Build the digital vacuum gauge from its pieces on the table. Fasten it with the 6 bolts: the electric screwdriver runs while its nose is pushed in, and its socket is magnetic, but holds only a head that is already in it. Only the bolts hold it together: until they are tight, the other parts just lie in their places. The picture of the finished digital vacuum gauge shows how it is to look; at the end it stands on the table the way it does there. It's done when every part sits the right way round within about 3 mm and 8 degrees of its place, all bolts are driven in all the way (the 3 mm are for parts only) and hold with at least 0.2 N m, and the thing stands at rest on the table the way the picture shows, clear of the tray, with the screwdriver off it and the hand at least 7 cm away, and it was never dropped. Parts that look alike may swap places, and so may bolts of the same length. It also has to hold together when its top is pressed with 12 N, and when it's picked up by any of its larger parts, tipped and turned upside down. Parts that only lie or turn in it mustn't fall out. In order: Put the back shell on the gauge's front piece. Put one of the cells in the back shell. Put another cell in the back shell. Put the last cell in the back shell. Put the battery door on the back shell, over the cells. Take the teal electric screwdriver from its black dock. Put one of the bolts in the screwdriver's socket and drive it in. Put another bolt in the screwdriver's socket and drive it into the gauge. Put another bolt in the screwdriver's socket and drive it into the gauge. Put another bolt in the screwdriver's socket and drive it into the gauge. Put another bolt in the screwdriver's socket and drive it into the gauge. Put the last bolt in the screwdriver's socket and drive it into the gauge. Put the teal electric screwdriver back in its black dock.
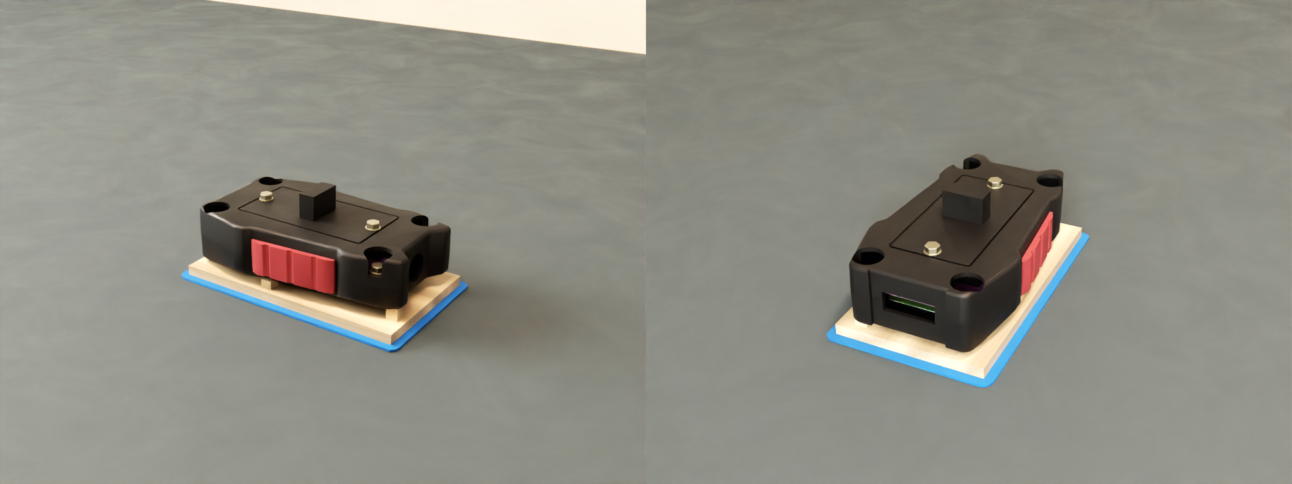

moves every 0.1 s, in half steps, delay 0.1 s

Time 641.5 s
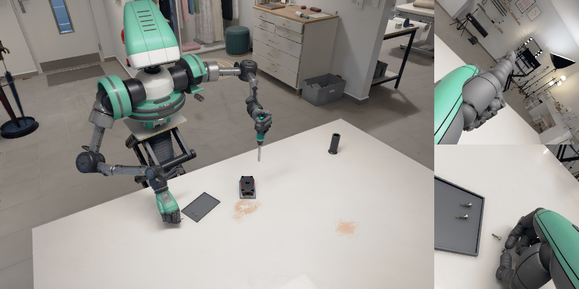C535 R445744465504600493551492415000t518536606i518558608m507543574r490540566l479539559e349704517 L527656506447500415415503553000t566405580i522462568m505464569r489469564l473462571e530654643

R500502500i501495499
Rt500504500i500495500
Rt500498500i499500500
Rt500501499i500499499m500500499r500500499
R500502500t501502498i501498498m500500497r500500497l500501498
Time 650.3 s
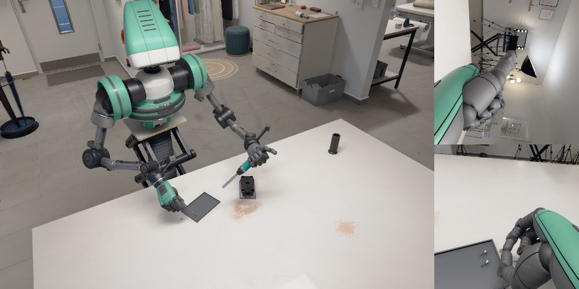C535 R456731472561579496516482403000t518539606i520552608m507544568r490542560l479540554e347712537 L526676485463436432442459570000t566405580i522462568m505464569r489469564l473462571e494710610

R510496508501510478500 L492534479494504520500
R510496508498508482500 L493524485497502514500
R509496506499506487500 L496514493499502510500
R505496504499504491500
hold
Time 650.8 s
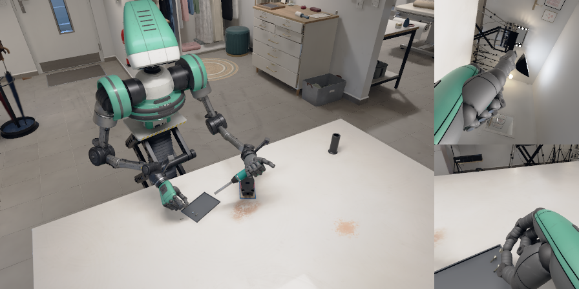C535 R458730474571569491507480402000t518539606i520552608m507544568r490542560l479540554e350715546 L525682482470430436449455573000t566405580i522462568m505464569r489469564l473462571e486712605

R500498500501502497500
hold
R501500502500500500500
hold
hold
hold
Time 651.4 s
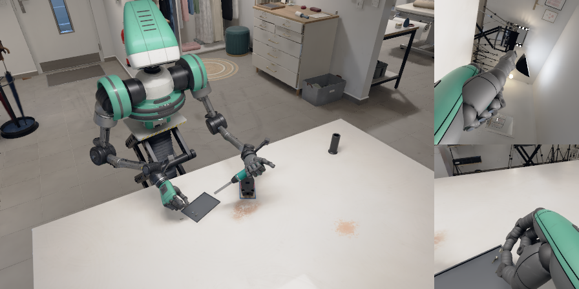C535 R459730474572569491506480402000t518539606i520552608m507544568r490542560l479540554e350715546 L525682482470430436449455573000t566405580i522462568m505464569r489469564l473462571e487712605

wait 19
Rt501502499
hold
hold
Rt500501500
hold
hold
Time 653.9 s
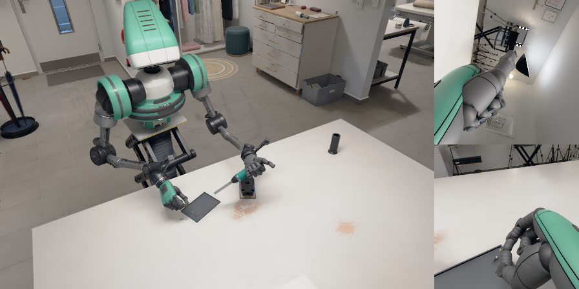C535 R459730474572569491506480402000t518539606i520552608m507544568r490542560l479540554e350715546 L525682482470430436449455573000t566405580i522462568m505464569r489469564l473462571e487712605

Rt500502499
hold
hold
hold
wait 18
R506496501 L499498498501498502500
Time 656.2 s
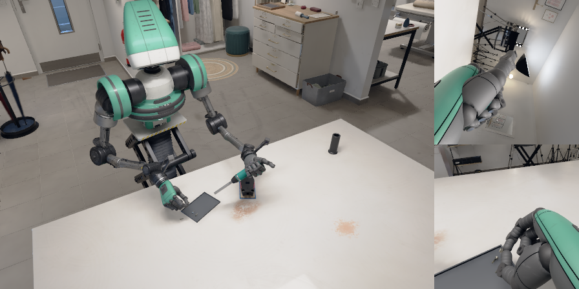C535 R459730474572569491506480402000t518539606i520552608m507544568r490542560l479540554e350715546 L525682482470430436449455573000t566405580i522462568m505464569r489469564l473462571e487712605

R521494504497500499500 L501498497504496502500
R537494508496500500500 L502500496507496503500
R551496511494502501500 L505500497511494503500
R561494514494502501500e553512498 L504500495512492504500
R565492519494502501500e545508482 L502498496511492503500
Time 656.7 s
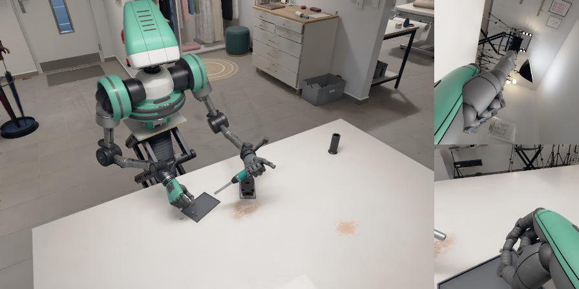C535 R469729476572569488506477403000t518539606i520552608m507544568r490542560l479540554e360718547 L526682481474433430447449568000t566405580i522462568m505464569r489469564l473462571e491711607

R560490517 L501500497510494501500
R553486514498500501500e536502475 L502502499508496502500
R542486512498500501500e525498468
R531486509e517496471
R519492505
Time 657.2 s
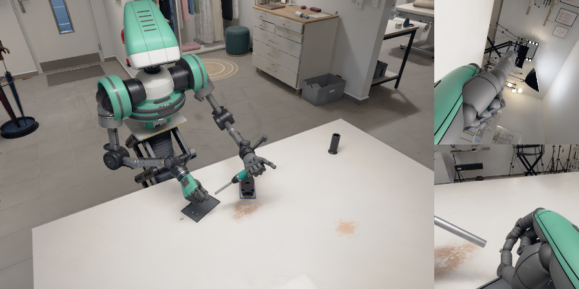C535 R482726479571569486505475403000t518539606i520552608m507544568r490542560l479540554e368718541 L526683480477437426445446563000t566405580i522462568m505464569r489469564l473462571e497709610

R509494504
hold
hold
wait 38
R500498500497500499500e497498495
R502500499492504498500e496498493
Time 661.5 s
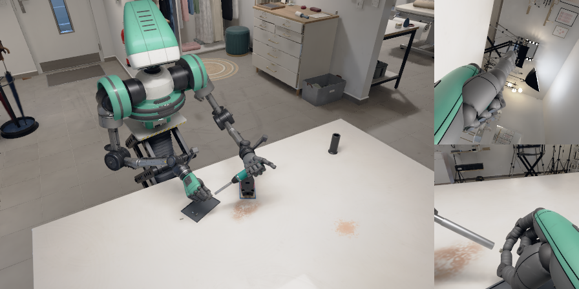C535 R483725479571569486505474403000t518539606i520552608m507544568r490542560l479540554e369718540 L526683480477437426445446563000t566405580i522462568m505464569r489469564l473462571e496709610

R503500501486508497500e499498494
R507498503483512496500e501500494
R508494505485510495500e503500493
R507494503491506496500 L500498500
R503496501
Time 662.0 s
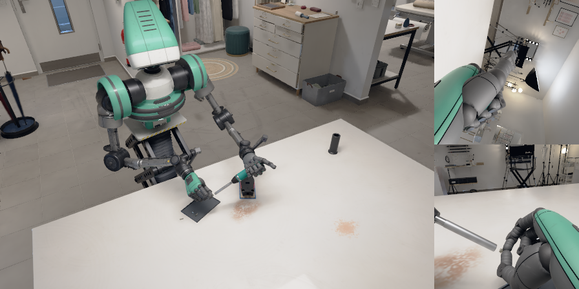C535 R484725479572564473498463407000t518539606i520552608m507544568r490542560l479540554e369718539 L526683480477437426445446563000t566405580i522462568m505464569r489469564l473462571e497709610

R503496501
R503496501
hold
hold
hold
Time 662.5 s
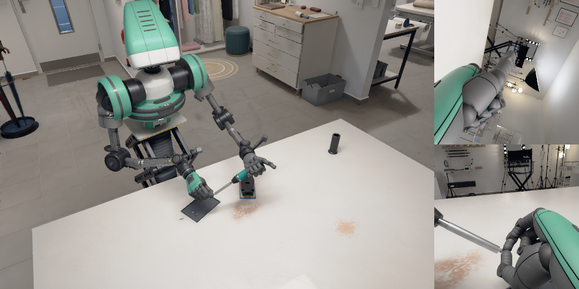C535 R485724479572564472497463407000t518539606i520552608m507544568r490542560l479540554e370718539 L526683480477437426445446563000t566405580i522462568m505464569r489469564l473462571e497709610

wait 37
Ri500498499
hold
hold
hold
hold
hold
hold
hold
hold
hold
Rt501502499
Rt501503499i501496498m500500499r500500499
